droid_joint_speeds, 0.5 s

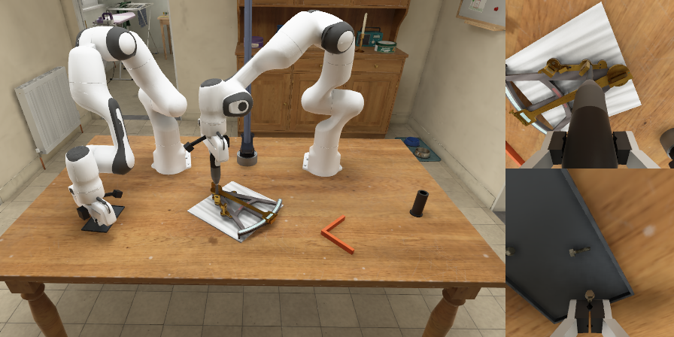R joints -41 24 16 142 -24 15 33, 488 -525 33, 0 0 -100, 59 81 0, 2. L joints 13 13 46 125 -15 46 4, 355 -110 219, 3 0 -100, -91 -42 -3, 37. Camera 1387 28 822, -85 0 -53, -1 100 1

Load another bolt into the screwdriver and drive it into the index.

[-0.36, -0.05, 0.65, -0.23, 0.87, 1.06, -0.26, 1.00, -0.03, -0.06, 0.03, -0.01, 0.07, 0.05, -0.05, 0.66]
